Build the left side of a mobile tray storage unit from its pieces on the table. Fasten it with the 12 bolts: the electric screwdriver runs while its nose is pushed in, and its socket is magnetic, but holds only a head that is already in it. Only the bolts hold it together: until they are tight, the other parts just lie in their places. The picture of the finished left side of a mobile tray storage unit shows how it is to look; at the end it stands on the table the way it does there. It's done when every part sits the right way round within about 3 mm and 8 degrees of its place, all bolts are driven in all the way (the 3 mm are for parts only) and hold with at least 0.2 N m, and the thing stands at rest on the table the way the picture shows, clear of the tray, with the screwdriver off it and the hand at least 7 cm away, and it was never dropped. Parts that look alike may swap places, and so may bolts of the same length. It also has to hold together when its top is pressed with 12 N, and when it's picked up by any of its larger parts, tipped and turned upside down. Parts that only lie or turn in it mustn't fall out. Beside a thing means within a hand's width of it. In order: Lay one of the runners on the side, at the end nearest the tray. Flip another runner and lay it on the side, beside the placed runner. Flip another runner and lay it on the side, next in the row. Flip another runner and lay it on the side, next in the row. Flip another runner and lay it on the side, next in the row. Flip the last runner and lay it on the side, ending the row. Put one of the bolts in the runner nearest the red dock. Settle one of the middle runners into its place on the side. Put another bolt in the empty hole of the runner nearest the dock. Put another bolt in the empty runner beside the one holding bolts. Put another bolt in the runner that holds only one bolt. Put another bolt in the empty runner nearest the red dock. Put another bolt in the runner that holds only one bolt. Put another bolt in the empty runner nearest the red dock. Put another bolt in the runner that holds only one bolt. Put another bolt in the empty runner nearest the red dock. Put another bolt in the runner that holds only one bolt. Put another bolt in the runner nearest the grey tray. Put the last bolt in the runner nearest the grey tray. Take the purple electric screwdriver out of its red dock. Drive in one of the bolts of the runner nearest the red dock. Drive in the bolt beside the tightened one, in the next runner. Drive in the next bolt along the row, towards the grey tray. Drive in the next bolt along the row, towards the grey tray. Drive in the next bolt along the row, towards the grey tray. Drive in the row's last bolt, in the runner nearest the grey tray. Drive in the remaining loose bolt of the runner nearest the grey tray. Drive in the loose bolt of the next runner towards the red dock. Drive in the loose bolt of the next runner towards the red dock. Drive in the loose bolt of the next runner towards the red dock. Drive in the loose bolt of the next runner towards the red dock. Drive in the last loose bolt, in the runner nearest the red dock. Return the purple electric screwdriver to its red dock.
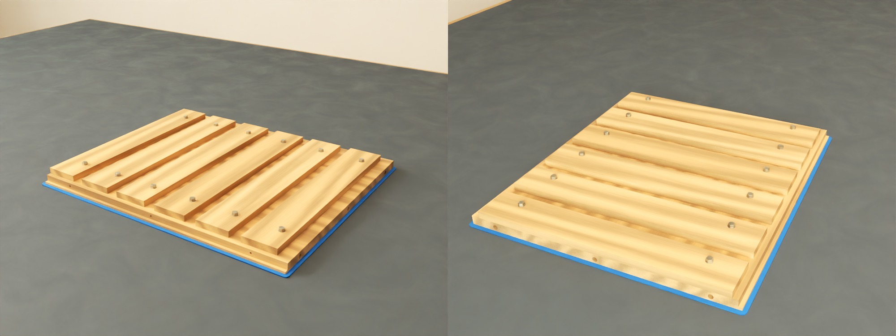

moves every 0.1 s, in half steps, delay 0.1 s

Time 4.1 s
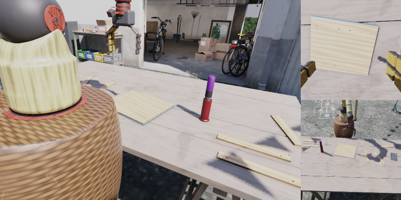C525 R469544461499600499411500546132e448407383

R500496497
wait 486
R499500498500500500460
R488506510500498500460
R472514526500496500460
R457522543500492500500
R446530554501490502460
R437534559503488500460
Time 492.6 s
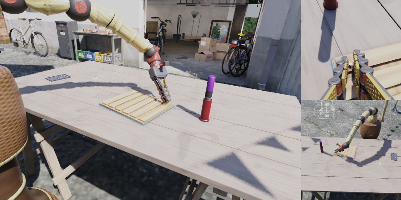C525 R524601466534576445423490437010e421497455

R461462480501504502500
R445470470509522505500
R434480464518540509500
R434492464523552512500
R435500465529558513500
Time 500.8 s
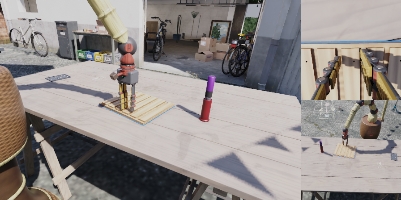C525 R475603441499600499419499559040e412452423

R499502498
R500500500
hold
R497500500
R497500500
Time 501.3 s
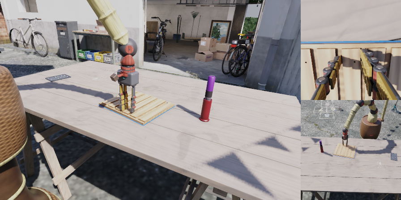C525 R475604441499600499419499559040e413453423

hold
R498496501
hold
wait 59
R499498498
hold
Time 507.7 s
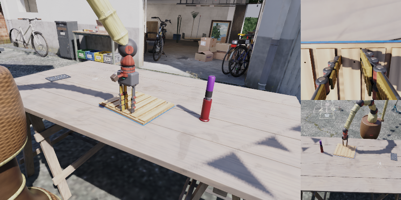C525 R475605441499600499419499559040e413453423

R497498497
hold
hold
hold
hold
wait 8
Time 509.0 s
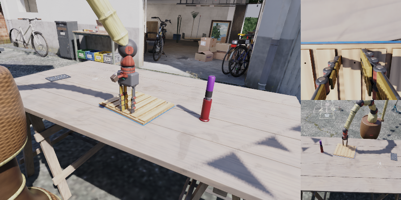C525 R475605441499600499419499559040e413453423

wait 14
R499496498500500500491
hold
hold
hold
hold
hold
hold
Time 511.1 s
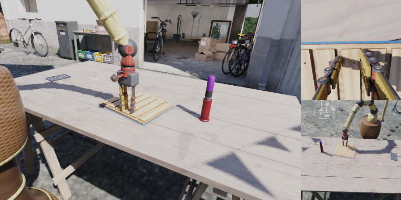C525 R475605441498600499419499559037e413453423

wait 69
R499492498
R499488498
R499486498499504498500
R496488498500506500500
R496492498500504500500
